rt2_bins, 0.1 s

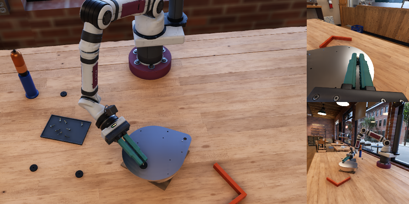R 479 -82 84, 77 58 -27, 59 -81 -4, 6. Camera 985 -111 954, -64 8 -77, 12 99 0

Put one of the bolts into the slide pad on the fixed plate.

0 128 128 127 128 128 128 233
